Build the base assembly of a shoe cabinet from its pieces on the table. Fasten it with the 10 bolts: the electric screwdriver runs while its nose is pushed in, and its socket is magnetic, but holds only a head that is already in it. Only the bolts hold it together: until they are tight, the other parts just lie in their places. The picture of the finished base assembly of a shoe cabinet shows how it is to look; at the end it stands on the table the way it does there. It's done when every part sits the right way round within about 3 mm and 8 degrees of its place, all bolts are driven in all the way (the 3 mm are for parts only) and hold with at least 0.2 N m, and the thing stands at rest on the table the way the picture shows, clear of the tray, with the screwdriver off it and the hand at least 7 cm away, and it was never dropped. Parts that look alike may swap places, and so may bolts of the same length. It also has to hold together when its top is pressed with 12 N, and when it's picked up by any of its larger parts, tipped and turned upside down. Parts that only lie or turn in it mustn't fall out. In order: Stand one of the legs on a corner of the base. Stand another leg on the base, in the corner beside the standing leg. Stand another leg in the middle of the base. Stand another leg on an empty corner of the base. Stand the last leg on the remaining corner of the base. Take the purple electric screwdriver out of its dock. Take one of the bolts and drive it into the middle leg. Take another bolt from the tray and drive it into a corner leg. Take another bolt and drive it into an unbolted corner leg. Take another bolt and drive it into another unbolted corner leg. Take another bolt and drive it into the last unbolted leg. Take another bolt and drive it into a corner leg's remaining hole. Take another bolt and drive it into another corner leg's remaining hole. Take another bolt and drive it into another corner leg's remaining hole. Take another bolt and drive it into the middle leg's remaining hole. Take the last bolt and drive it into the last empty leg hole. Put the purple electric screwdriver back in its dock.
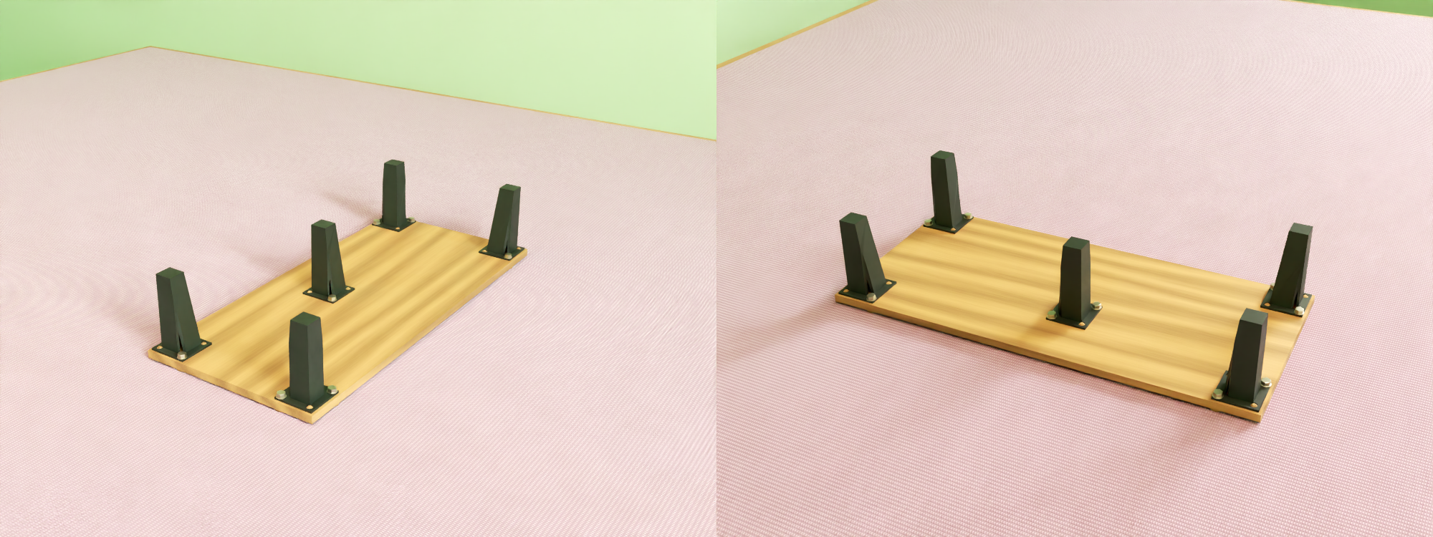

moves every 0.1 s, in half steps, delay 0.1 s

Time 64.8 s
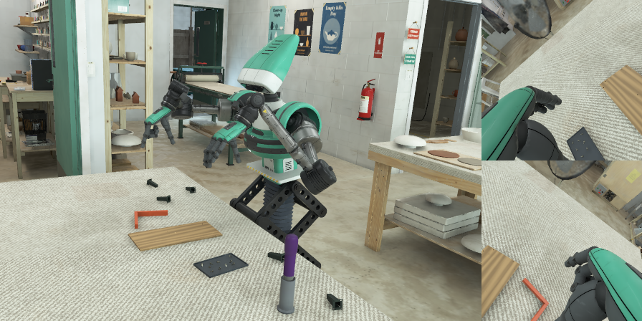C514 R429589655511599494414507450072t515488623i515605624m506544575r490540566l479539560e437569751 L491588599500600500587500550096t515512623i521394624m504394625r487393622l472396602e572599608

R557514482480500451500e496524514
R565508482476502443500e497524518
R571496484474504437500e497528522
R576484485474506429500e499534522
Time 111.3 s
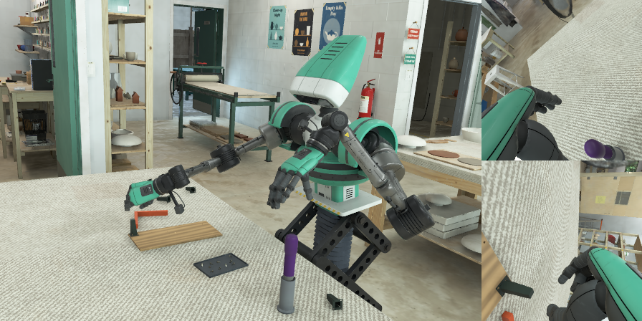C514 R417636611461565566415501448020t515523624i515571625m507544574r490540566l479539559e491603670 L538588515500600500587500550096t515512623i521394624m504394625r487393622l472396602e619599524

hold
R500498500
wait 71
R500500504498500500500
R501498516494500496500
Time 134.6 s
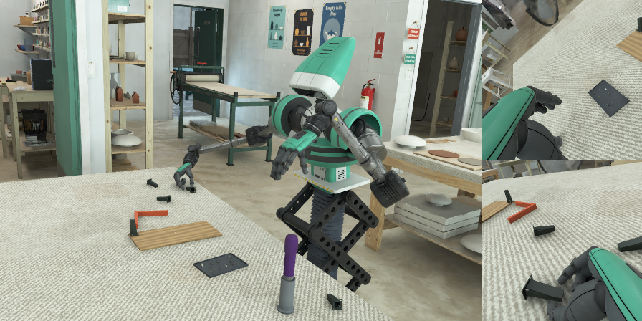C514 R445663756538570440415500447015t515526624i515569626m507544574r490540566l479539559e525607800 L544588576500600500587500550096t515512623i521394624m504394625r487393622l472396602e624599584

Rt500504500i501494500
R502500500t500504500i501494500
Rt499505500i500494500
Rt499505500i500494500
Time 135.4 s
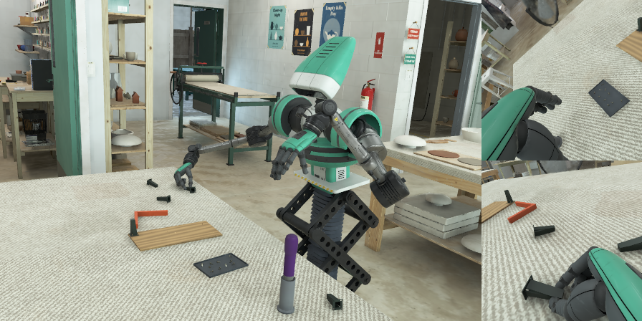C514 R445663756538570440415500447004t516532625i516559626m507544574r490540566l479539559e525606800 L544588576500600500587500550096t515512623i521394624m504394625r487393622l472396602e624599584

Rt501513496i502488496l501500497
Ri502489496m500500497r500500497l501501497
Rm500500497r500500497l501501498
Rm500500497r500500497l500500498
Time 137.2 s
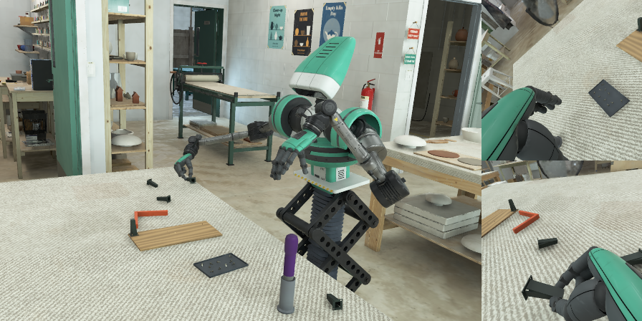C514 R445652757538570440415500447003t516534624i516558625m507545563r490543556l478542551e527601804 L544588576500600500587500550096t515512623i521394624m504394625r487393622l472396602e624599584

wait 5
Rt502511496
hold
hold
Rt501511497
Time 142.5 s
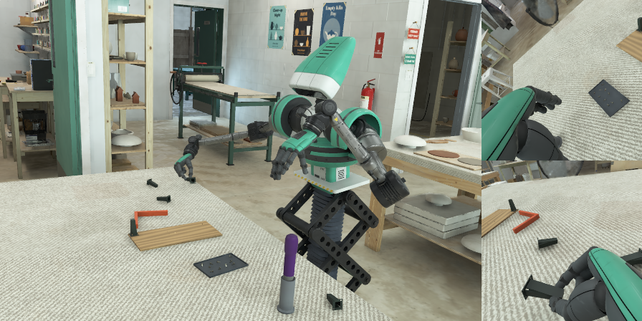C514 R445652757538570440415500447003t516534624i516558625m507545563r490543556l478542551e527601804 L544588576500600500587500550096t515512623i521394624m504394625r487393622l472396602e624599584

Rt502511497
Rt501511497
hold
hold
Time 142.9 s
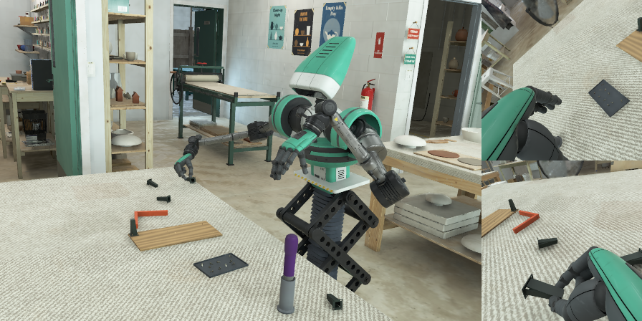C514 R445652757538570440415500447003t517534624i516558625m507545563r490543556l478542551e527601804 L544588576500600500587500550096t515512623i521394624m504394625r487393622l472396602e624599584

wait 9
R500498498502500502500
R498496488506500504500
R495494470512500508500
R490490446525500515500t500511497e496466514
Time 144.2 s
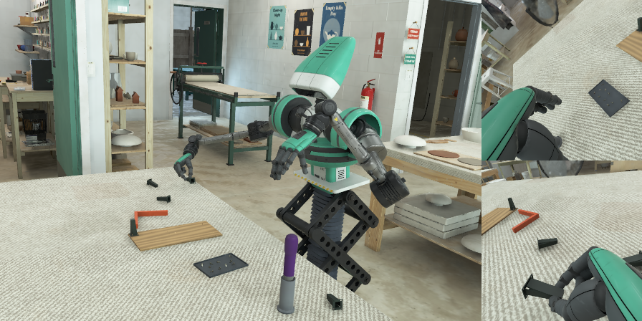C514 R444652754536574443415500447003t517534624i516558625m507545563r490543556l478542551e527600805 L544588576500600500587500550096t515512623i521394624m504394625r487393622l472396602e624599584

R487486424535500523500
R489480406539500527500
R489478396541500529500
R491478400541500527500e457460485
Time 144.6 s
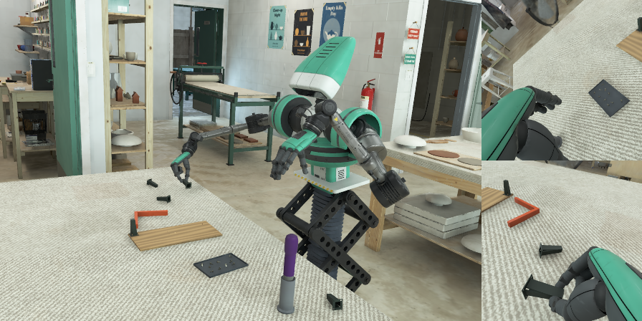C514 R441649740525589462416501446003t516534624i516558625m507545563r490543556l478542551e524591807 L544588576500600500587500550096t515512623i521394624m504394625r487393622l472396602e624599584

R489478408539502527500
R489480404537502527500
R487476398541502529500
R489476396543500531500
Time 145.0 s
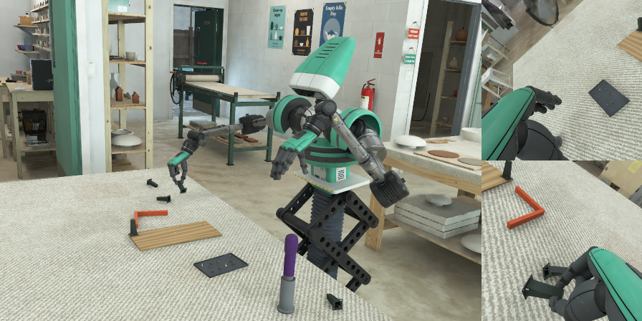C514 R439646721507599489415501447003t516534624i516558625m507545563r490543556l478542551e516592801 L544588576500600500587500550096t515512623i521394624m504394625r487393622l472396602e624600584

R489478398545500531500
R487480398545500531500t501511497
R484480394545502531500
R484482394545502531500
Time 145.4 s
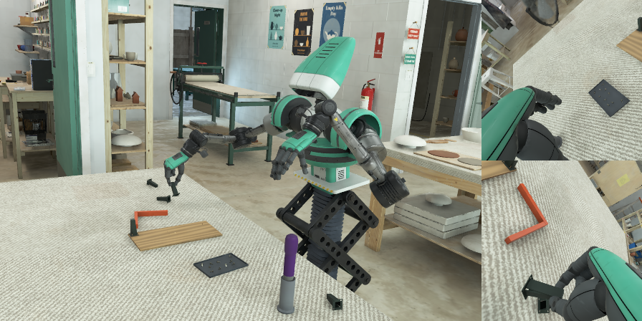C514 R435641701487597520415499447002t516534624i516558625m507545563r490543556l478542551e505606780 L544588576500600500587500550096t515512623i521394624m504394625r487393622l472396602e624599584

R489486396545500529500
R489490398545500529500
R487492396545500529500
R487492400543500527500
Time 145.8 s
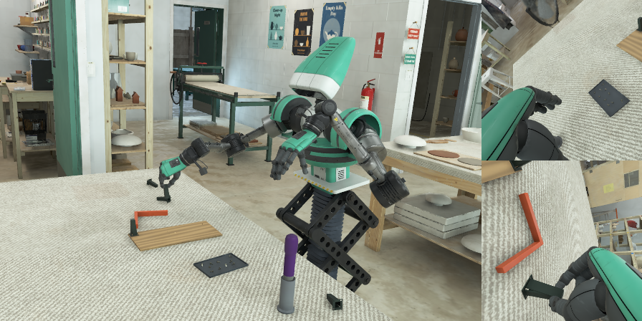C514 R430637677467579552415499448002t516534624i516558625m507545563r490543556l478542551e497608744 L544588576500600500587500550096t515512623i521394624m504394625r487393622l472396602e624599584

R489494410541498525500
R494496434533498519500
R497498458522500513500
R499502482510500508500
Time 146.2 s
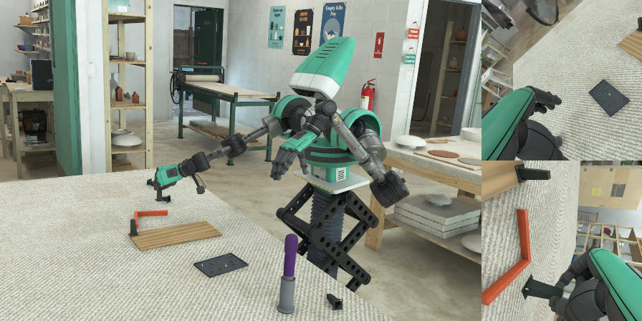C514 R428635664458560567415499448002t516534624i516558625m507545563r490543556l478542551e498604726 L544588575500600500587500550096t515512623i521394624m504394625r487393622l472396602e624599584

R500502496
hold
hold
hold
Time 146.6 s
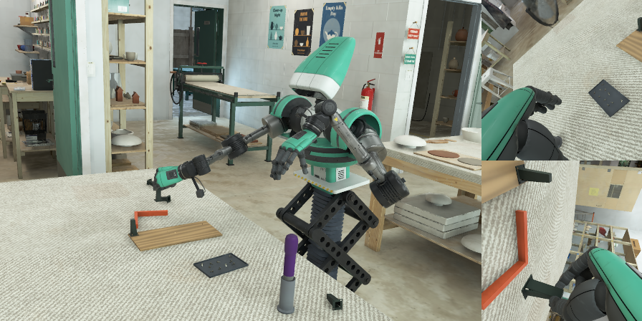C514 R428635663456558569415498447002t516534624i516558625m507545563r490543556l478542551e499603722 L544588576500600500587500550096t515512623i521394624m504394625r487393622l472396602e624600584

hold
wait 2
B501502500
B505510500
B511521500
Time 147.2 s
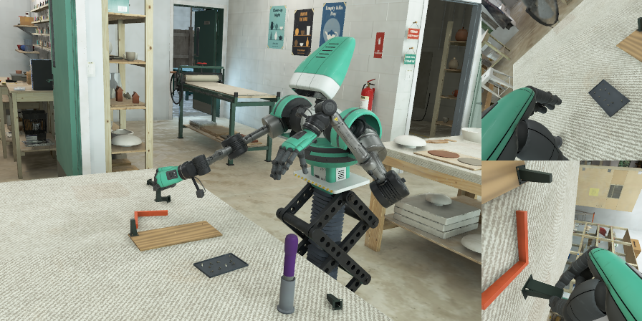C514 R428635662456558569415498447002t516534624i516558625m507545563r490543556l478542551e499603722 L544588576500600500587500550096t515512623i521394624m504394625r487393622l472396602e624600584

R502502492502500500500 B517532500
B522541500
B526549499
B529554499
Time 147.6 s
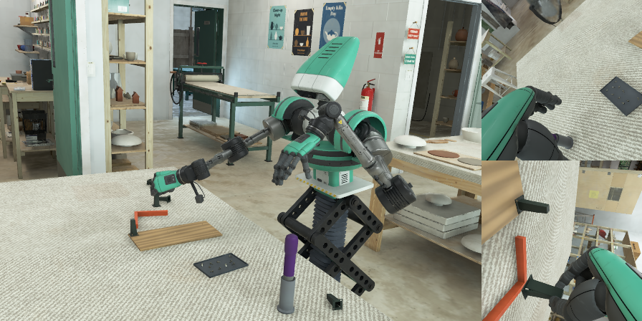C514 R429635646456558569415498447002t516534624i516558625m507545563r490543556l478542551e500603708 L544588559500600500587500550096t515512623i521394624m504394625r487393622l472396602e625600570

R500498500 B531558499
B531560500
B531559500
B529555500
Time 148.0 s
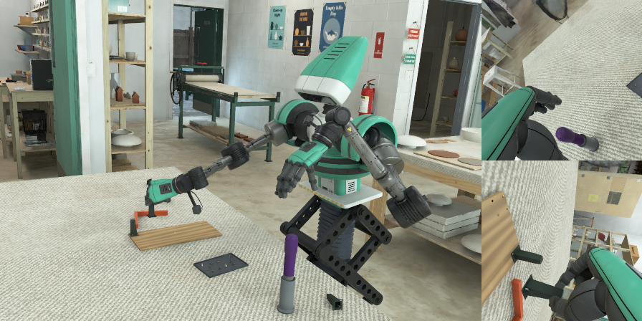C514 R430635615456557569415499447002t516534624i516558625m507545563r490543556l478542551e501603675 L545588528500600500587500549096t515512623i521394624m504394625r487393622l472396602e625600536

B527550499
B523543499
B518534500
B512523500
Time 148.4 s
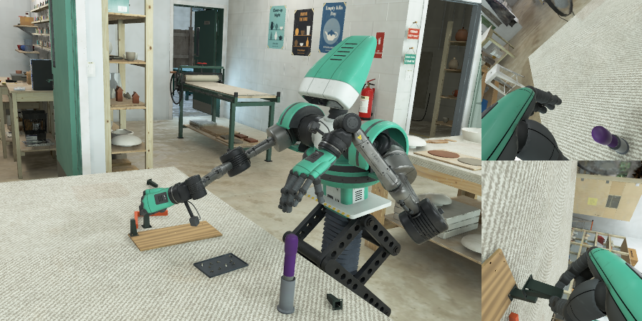C514 R430635596456557569415499448002t516534624i516558625m507545563r490543556l478542551e501603658 L545588509500600500587500549096t515512623i521394624m504394625r487393622l472396602e626600519

B506512500
hold
hold
hold
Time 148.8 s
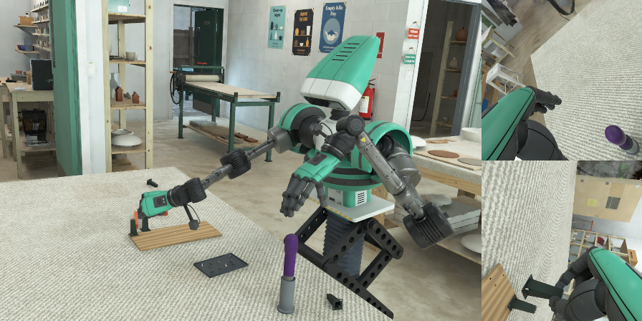C514 R430635592456557569415499448002t516534624i516558625m507545563r490543556l478542551e502603651 L545588504500600500587500549096t515512623i521394624m504394625r487393622l472396602e626600512

hold
hold
hold
hold
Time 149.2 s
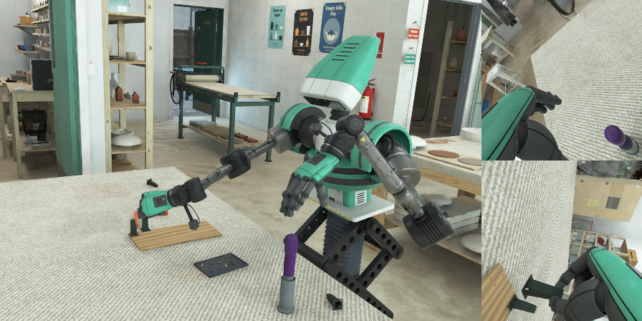C514 R430635591456557569415499448002t516534624i516558625m507545563r490543556l478542551e502603651 L545588504500600500587500549096t515512623i521394624m504394625r487393622l472396602e626600512

hold
hold
hold
hold
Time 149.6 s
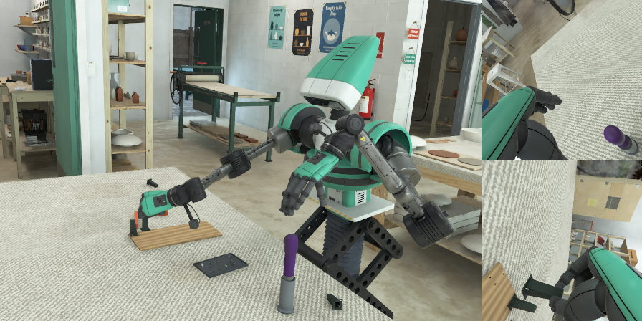C514 R430635592456557569415499448002t516534624i516558625m507545563r490543556l478542551e502603651 L545588504500600500587500549096t515512623i521394624m504394625r487393622l472396602e626600512

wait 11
R500502500
R498510500
R494524500
R490540502
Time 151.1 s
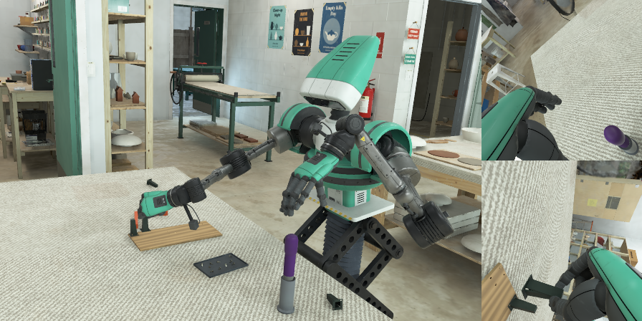C514 R430637592456557569415498448002t516534624i516558625m507545563r490543556l478542551e502604650 L545588505500600500587500549096t515512623i521394624m504394625r487393622l472396602e626600512

R490546502
R492536502
R494522502
R496510502
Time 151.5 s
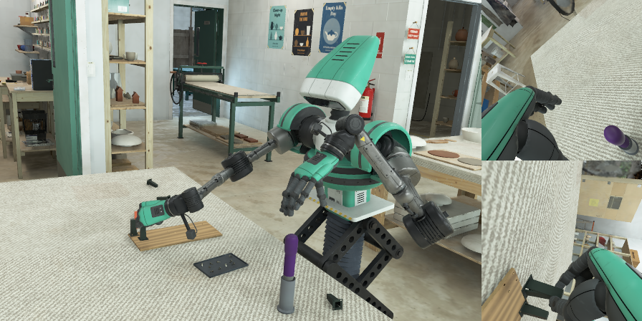C514 R428644592457557569415499448002t516534624i516558625m507545563r490543556l478542551e504605649 L545588504500600500587500549096t515512623i521394624m504394625r487393622l472396602e626600512

hold
R500498500498500500500
hold
hold
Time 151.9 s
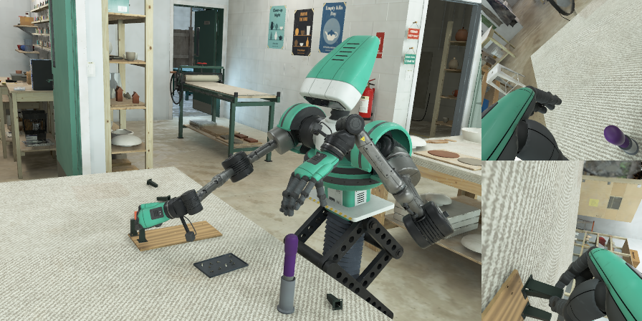C514 R427646592456558569415498448002t516534624i516558625m507545563r490543556l478542551e504605649 L545588504500600500587500549096t515512623i521394624m504394625r487393622l472396602e626600512

hold
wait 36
Rt502511496
hold
hold
